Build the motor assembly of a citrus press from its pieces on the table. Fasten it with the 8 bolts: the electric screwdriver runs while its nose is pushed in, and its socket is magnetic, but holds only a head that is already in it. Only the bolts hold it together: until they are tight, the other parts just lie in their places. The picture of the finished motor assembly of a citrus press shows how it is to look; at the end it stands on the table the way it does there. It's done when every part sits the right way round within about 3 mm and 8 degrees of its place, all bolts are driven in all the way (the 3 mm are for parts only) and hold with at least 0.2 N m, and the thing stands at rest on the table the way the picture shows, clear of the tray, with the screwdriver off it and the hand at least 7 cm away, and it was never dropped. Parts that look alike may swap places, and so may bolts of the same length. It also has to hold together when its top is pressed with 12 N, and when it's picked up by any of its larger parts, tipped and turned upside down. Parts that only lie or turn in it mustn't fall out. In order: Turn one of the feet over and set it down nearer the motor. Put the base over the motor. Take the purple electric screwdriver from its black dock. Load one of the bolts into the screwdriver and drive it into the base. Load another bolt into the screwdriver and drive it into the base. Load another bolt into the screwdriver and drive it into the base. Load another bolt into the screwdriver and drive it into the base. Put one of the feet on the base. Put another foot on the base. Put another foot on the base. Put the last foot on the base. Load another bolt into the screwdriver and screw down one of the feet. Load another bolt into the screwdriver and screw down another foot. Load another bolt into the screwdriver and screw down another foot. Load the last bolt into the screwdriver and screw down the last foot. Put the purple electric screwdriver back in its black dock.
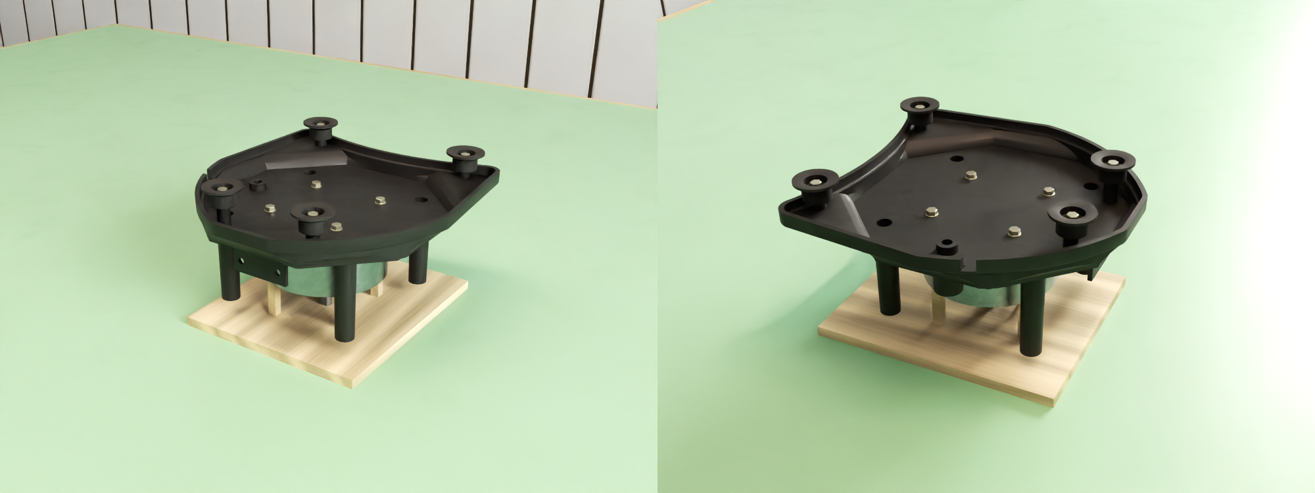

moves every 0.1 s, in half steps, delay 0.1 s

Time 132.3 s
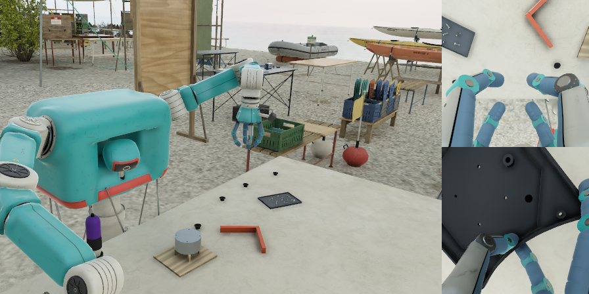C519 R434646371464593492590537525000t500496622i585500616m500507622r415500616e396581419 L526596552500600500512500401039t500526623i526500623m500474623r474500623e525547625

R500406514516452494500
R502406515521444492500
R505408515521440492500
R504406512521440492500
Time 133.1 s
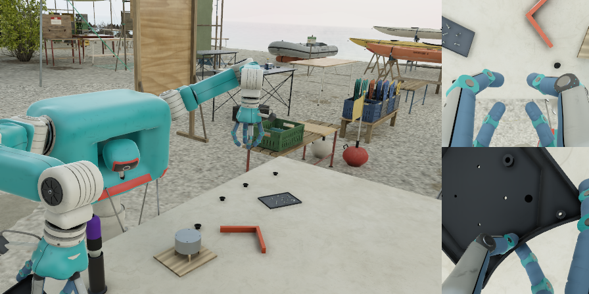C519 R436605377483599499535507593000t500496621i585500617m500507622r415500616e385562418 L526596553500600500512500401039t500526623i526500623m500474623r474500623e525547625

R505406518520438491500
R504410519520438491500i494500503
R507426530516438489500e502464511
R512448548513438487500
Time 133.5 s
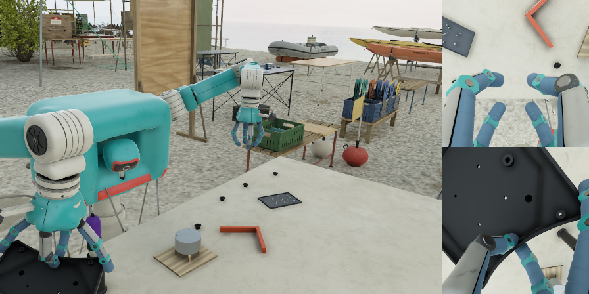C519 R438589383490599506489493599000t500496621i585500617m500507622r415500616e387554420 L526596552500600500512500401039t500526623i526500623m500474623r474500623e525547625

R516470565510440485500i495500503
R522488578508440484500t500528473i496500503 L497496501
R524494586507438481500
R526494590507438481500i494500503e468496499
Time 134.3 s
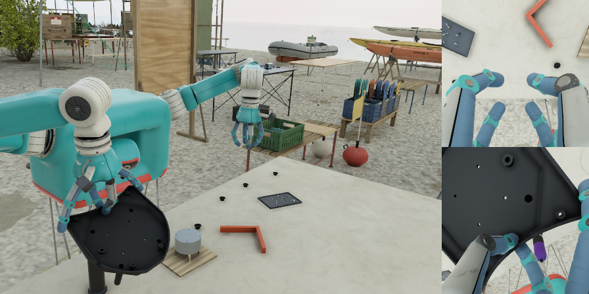C519 R449587416506599515416497555000t500496621i585500617m500507622r415500616e376554419 L526596552500600500512500401039t500526623i526500623m500474623r474500623e525547625

R527492588501440479500
R524492589499440478500
R525492587496440476500
R528492584495442473500
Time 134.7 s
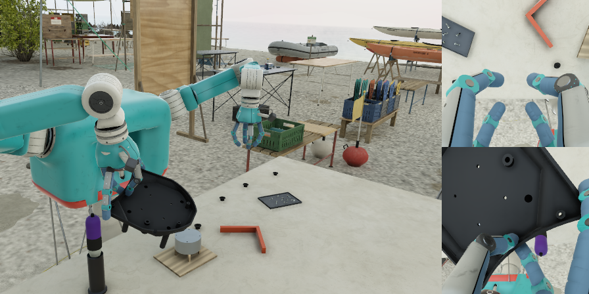C519 R455586435514597519401512512000t500496621i585500617m500506622r415500616e378555419 L526596552500600500512500401039t500526623i526500623m500474623r474500623e525547625

R529492585495442473500
R528494586494442475500
R525494587493442474500
R522494585494442472500
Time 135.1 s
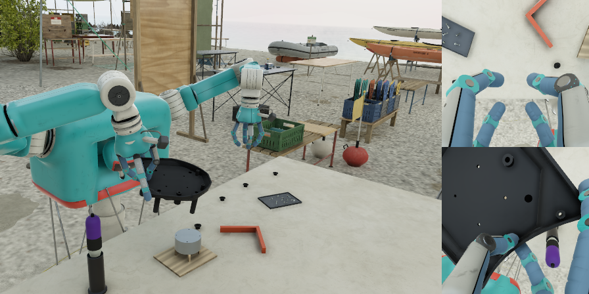C519 R461586453523595523410530469000t500496621i585500617m500506622r415500616e383557419 L526596552500600500512500401039t500526623i526500623m500474623r474500623e525547625

R523502583495444473500
R525516580494448475500
R522544566496462483500
R513572546498480492500
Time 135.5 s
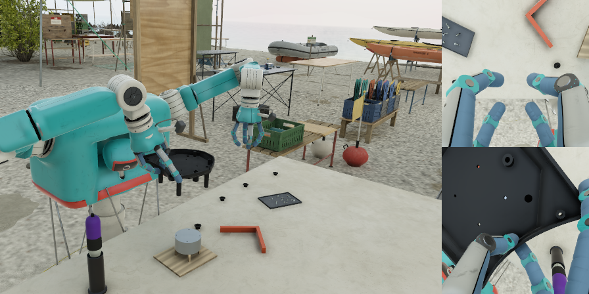C519 R467593471529591529434541437000t500496621i585500617m500506622r415500616e391561419 L526596553500600500512500401039t500526623i526500623m500474623r474500623e525547625

R507590530
R503594525
R504596524
R504596524
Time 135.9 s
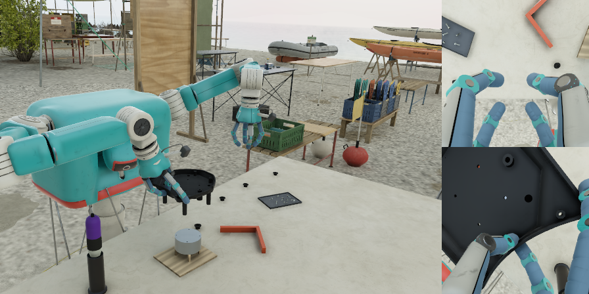C519 R468611476529591530435541436000t500496621i585500617m500506622r415500616e394572418 L526596552500600500512500401039t500526623i526500623m500474623r474500623e525547625

R504594519
R502594515e509548501
R500584512
R498570506
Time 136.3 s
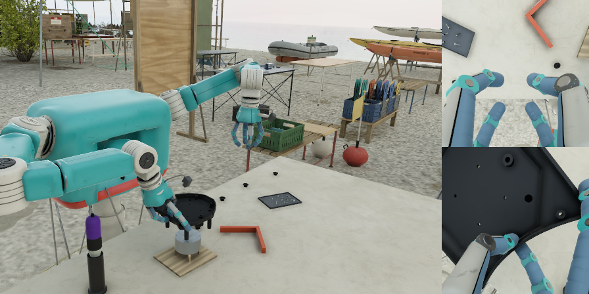C519 R469634479529591530435542436000t500496621i585500617m500506622r415500616e397582419 L526596552500600500512500401039t500526623i526500623m500474623r474500623e525547625

R499554502
R499542502
R499526502
R499514502
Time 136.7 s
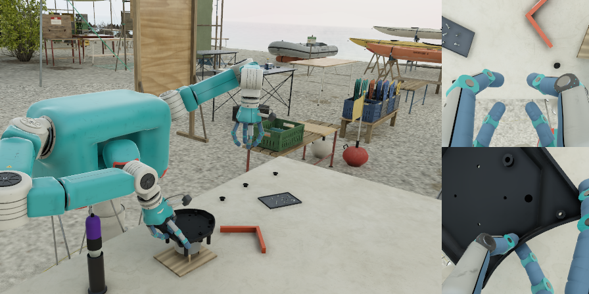C519 R469642480529591530435542436000t500496621i585500617m500506622r415500616e397588419 L526596552500600500512500401039t500526623i526500623m500474623r474500623e525547625

R499504502501500498500
hold
R498496499
hold
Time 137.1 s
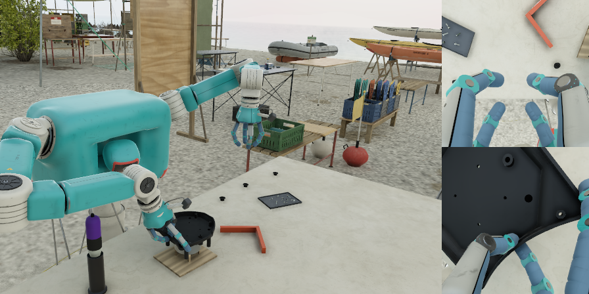C519 R469644480530591530436542436000t500496621i585500617m500506622r415500616e396589419 L526596552500600500512500401039t500526623i526500623m500474623r474500623e525547625

hold
hold
hold
hold
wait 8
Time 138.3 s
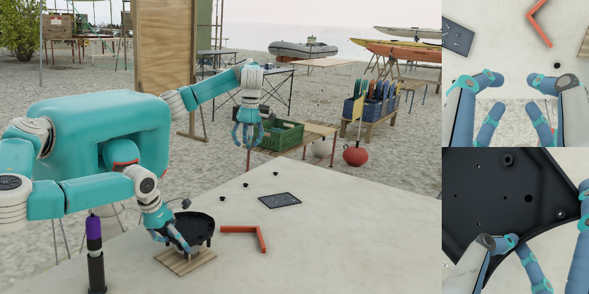C519 R469644480530591530436542436000t500496621i585500617m500506622r415500616e396589419 L526596552500600500512500401039t500526623i526500623m500474623r474500623e525547625

hold
hold
hold
hold
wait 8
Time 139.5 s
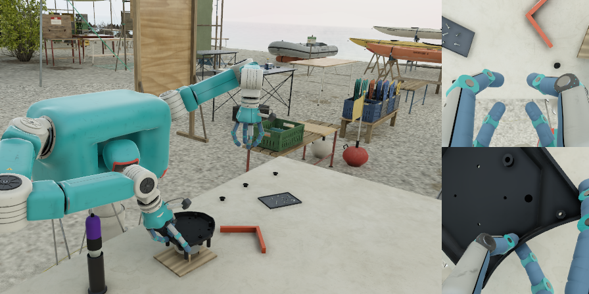C519 R469644480530591530436542436000t500496621i585500617m500506622r415500616e396589419 L526596552500600500512500401039t500526623i526500623m500474623r474500623e525547625

hold
hold
hold
hold
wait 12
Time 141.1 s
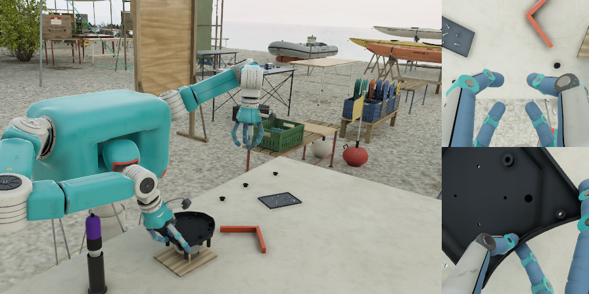C519 R469644480530591530436542436000t500496621i585500617m500506622r415500616e396589419 L526596552500600500512500401039t500526623i526500623m500474623r474500623e525547625

hold
hold
hold
hold
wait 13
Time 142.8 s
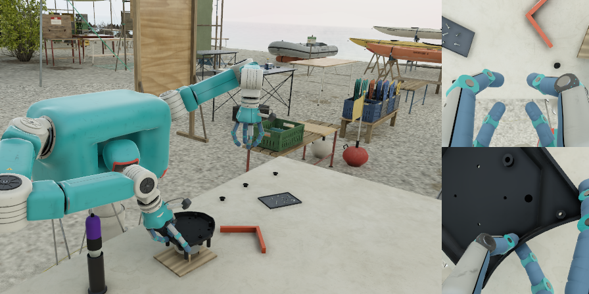C519 R469644480530591530436542436000t500496621i585500617m500506622r415500616e396589419 L526596552500600500512500401039t500526623i526500623m500474623r474500623e525547625

hold
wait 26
R499496502
R499498502
R499502502497498501500
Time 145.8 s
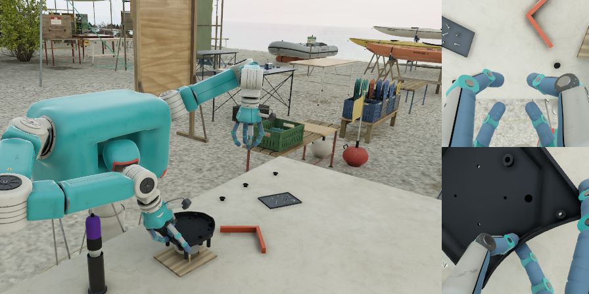C519 R469644480530591530436542436000t500496621i585500617m500506622r415500616e396589419 L526596552500600500512500401039t500526623i526500623m500474623r474500623e525547625

R501506503
R501506503497500501500
R499506502499500502500
R499506502499500502500
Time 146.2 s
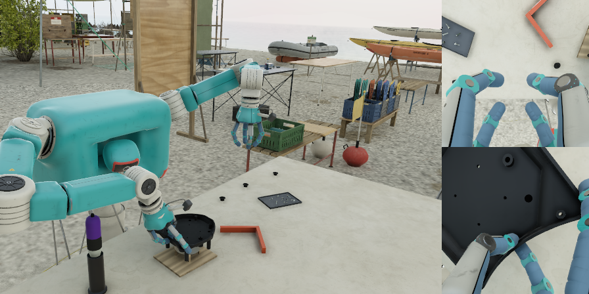C519 R469646480528592528436540435000t500496621i585500617m500506622r415500616e398590420 L526596552500600500512500401039t500526623i526500623m500474623r474500623e525547625

R499506502
R499502502
R501500503
hold
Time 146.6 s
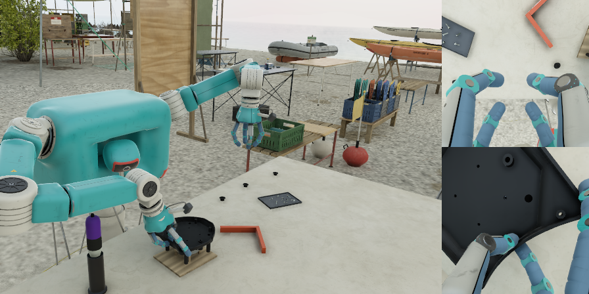C519 R469648480528592528435539435000t500496621i585500617m500506622r415500616e398591420 L526596552500600500512500401039t500526623i526500623m500474623r474500623e525547625

R500498500
Rm500463463
hold
hold
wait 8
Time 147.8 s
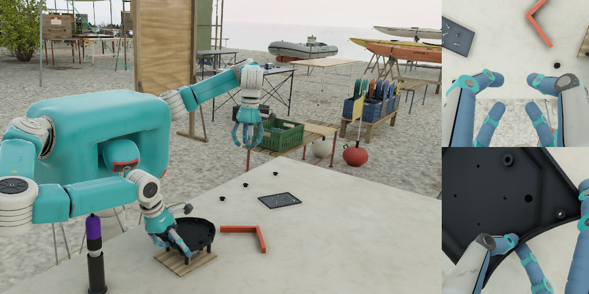C519 R470648480528592528435539435000t500496621i585500617m500506622r415500616e398591420 L526596552500600500512500401039t500526623i526500623m500474623r474500623e525547625

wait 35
Rt500528472
hold
hold
hold
hold
hold
hold
hold
hold
hold
hold
hold
hold
hold
hold
hold
hold
hold
hold
hold
hold
hold
hold
hold
hold
hold
Rt500528473
hold
hold
hold
hold
hold
hold
hold
hold
hold
hold
hold
hold
hold
hold
R499496502t500525478i496500502m500467470r504500502
Rt500512492i498500501m500484490r502500501
Rt500499500i500500501m500501500r500500501
Rt500498500i500500501m500502500r500500501
Rt500498500i499500500m500503500r501500500
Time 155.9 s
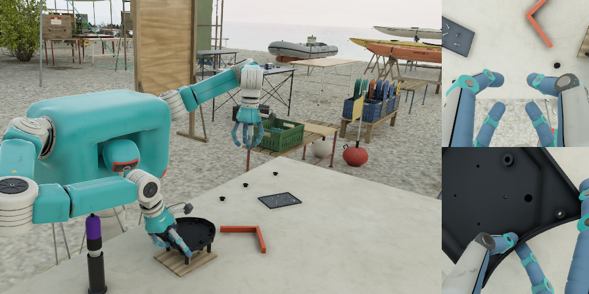C519 R470648480528592528435540435001t500494622i586500616m500508622r413500616e398591420 L526596552500600500512500401039t500526623i526500623m500474623r474500623e525547625

Rt500497499i500500499m500503500r500500499
Rt500491500i501500499m500509500r499500499
Rt500490501i507500495m500508501r493500495
Rt500493501r494500496
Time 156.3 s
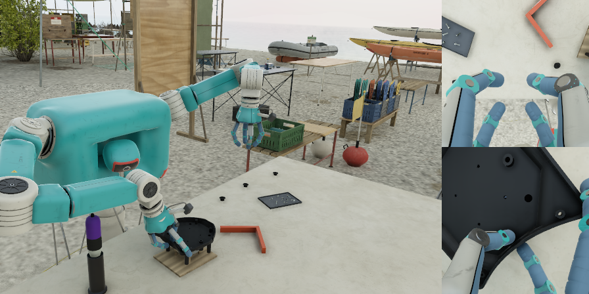C519 R470648480528592528435540435016t500486622i588500615m500515622r412500614e398591420 L526596552500600500512500401039t500526623i526500623m500474623r474500623e525547625

Ri506500495r494500496
Ri505500497r495500496
hold
Rt500499500i502500498
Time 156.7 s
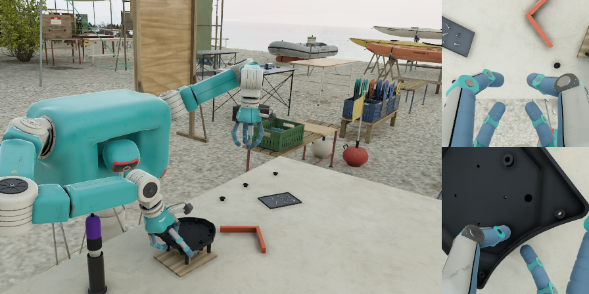C519 R470648480528592528435540435021t500483623i595500609m500517623r406500611e398591420 L526596552500600500512500401039t500526623i526500623m500474623r474500623e525547625

Ri501500499r497500497
Rr497500497
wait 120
R499490502
R497470501
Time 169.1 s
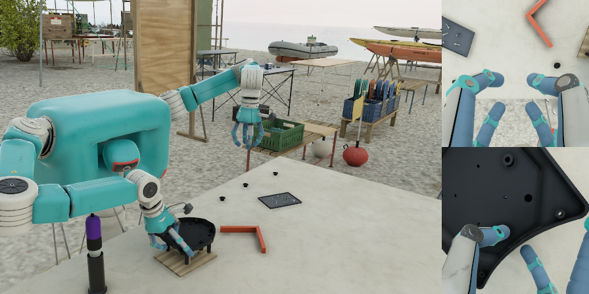C519 R470647480528592528435540435022t500482623i596500608m500517623r407500611e398591420 L526596552500600500512500401039t500526623i526500623m500474623r474500623e525547625

R498452499
R499444502
R499450502
R499470502
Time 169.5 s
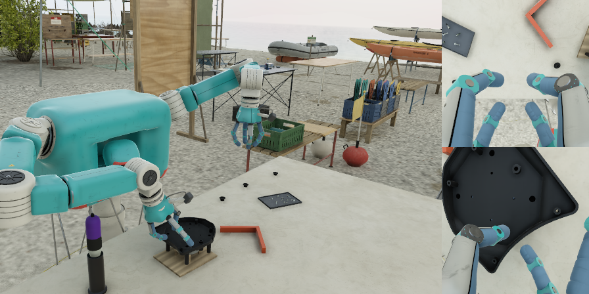C519 R470637480528592528435540435022t500482623i596500608m500517623r407500611e398585419 L526596552500600500512500401039t500526623i526500623m500474623r474500623e525547625

R497490501499498502500
hold
hold
hold
hold
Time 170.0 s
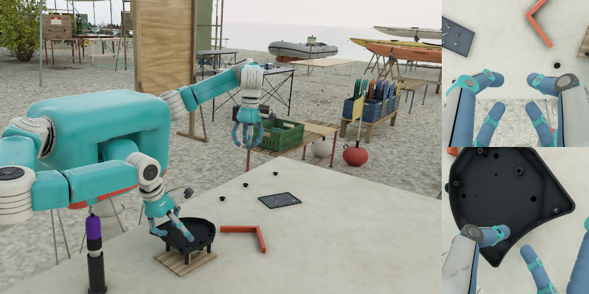C519 R469637480527592528436539434022t500482623i596500608m500517623r407500611e399585419 L526596552500600500512500401039t500526623i526500623m500474623r474500623e525547625

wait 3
Rt500497501i499500501m500503501r498500498
Rt500484505i494500505m500516504r503500502
Rt500468506i485500511m500536505r512500508
Rt500457501i480500513m500547500r517500510
Rt500463496i482500510m500540496r514500507
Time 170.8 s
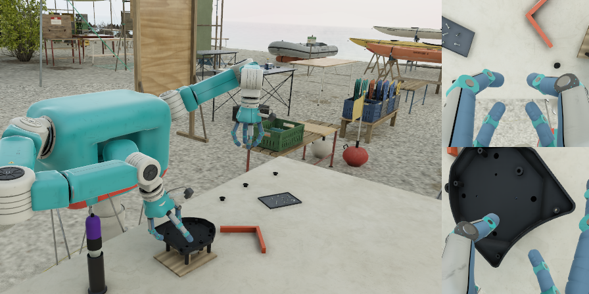C519 R469637480527592528436539434099t500444628i581500619m500556628r423500622e399585420 L526596552500600500512500401039t500526623i526500623m500474623r474500623e525547625

Rt500476495r508500503
Rt500489496r502500499
Rm500504498r498500498
hold
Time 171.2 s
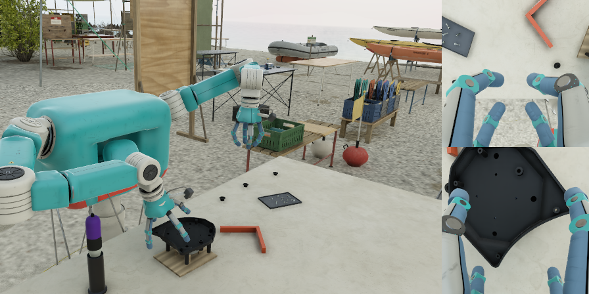C519 R469637480527592528436539434126t500428623i573500623m500572624r430500625e399585420 L526596552500600500512500401039t500526623i526500623m500474623r474500623e525547625

hold
hold
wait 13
R497490501t500503501i497500501m500497501r503500501
R494476498497500501500t500511503i485500504m500485504r515500504
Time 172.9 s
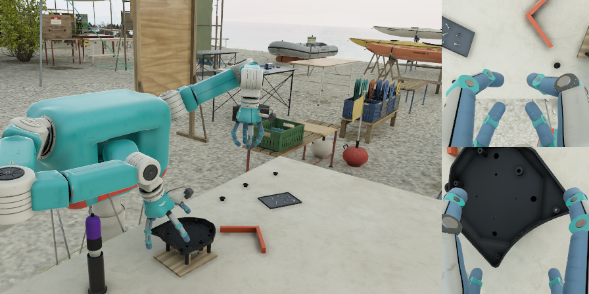C519 R469636480527592528436539434126t500429623i571500623m500571624r429500624e399585419 L526596552500600500512500401039t500526623i526500623m500474623r474500623e525547625

R489452495495500504500t500520505i470500506m500470506r530500506
R482424491492500509500t500533503i451500500m500451500r549500500e500442500
R479406489489500510500t500529500i456500496m500457496r543500496
R476400489488500511500t500528495i460500487m500460487r540500487
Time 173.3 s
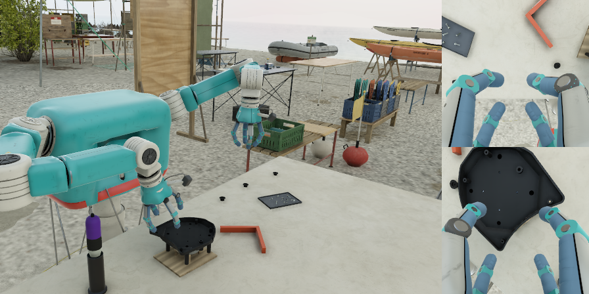C519 R466622478523595523434532432055t500460628i528500626m500528627r472500627e398574419 L526596552500600500512500401039t500526623i526500623m500474623r474500623e525547625

R467404484488500511500t500525489i470500477m500470477r530500477
R457410475487500513500t500493497i522500500m500522500r478500500
R441430465487500513500
R426462453487500513500
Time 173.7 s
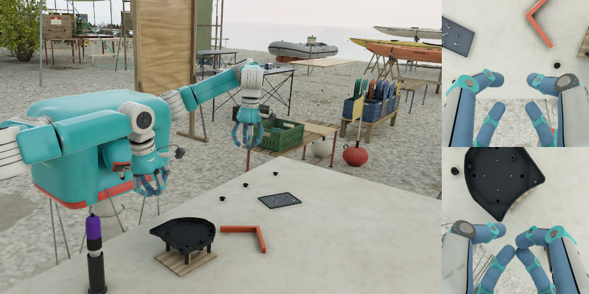C519 R455604471513598512431518430054t500464623i531500622m500531622r469500623e394562420 L526596553500600500512500401039t500526623i526500623m500474623r474500623e525547625

R415486447490500512500
R414496445490500512500e417484490
R415500447488500511500
R422506448488500511500
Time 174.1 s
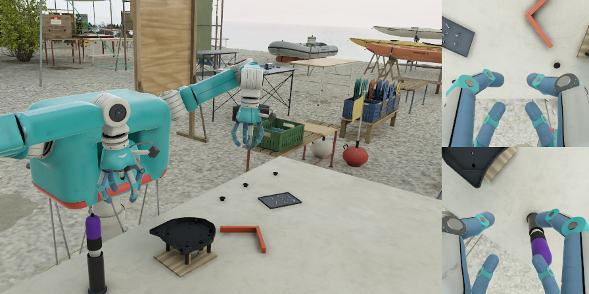C519 R439603460506600505430508429065t500461623i539500623m500539623r461500623e376559418 L526596552500600500512500401039t500526623i526500623m500474623r474500623e525547625

R432510454491500511500
R452510467493500507500
R472506480497500505500
R488500493498500503500
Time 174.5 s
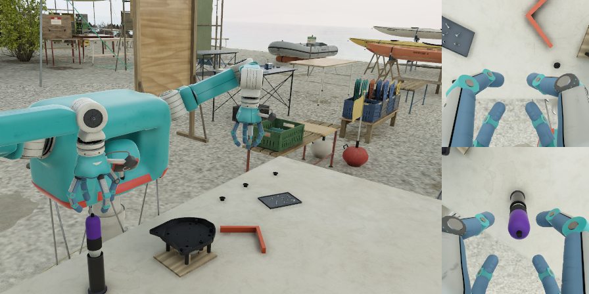C519 R428606452500600500430500428065t500461623i539500623m500539623r461500623e364559418 L526596553500600500512500401039t500526623i526500623m500474623r474500623e525547625

hold
hold
hold
hold
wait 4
